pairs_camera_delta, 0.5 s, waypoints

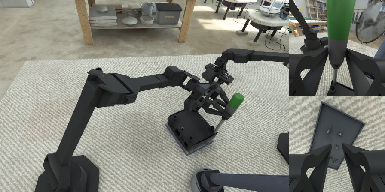R 378 -55 887, -1 67 74, 55 62 -56, 22. L 286 53 546, 73 61 -31, -67 52 -54, 32. Camera 625, 5 -68 -73

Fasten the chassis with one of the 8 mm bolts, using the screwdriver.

R: position x=+0 y=-1 z=+0 rotation rx=+0.1 ry=-0.1 rz=+0.2 | L: position x=+0 y=+0 z=+0 rotation rx=+0.6 ry=+0.0 rz=+0.2 grip=-4
